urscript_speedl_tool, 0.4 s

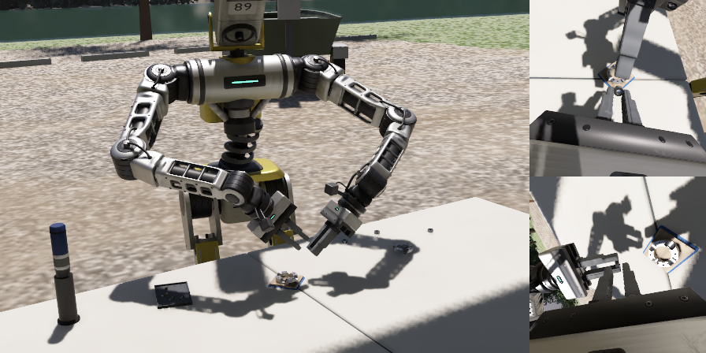R 66 573 1450, 67 71 21, -68 70 -22, 18. L 102 600 1464, -68 71 -21, -29 0 96, 15. Base. Camera 1435, -1 27 96, 100 3 0

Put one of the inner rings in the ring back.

speedl(in_tool([0.001, -0.002, 0.010, 0.01, 0.01, 0.01]), a=5) # right
rq_move(214) # right
speedl(in_tool([0.000, 0.000, 0.000, 0.00, 0.00, 0.00]), a=5) # left
rq_move(234) # left
set_base([0.000, 0.000, 0.000])
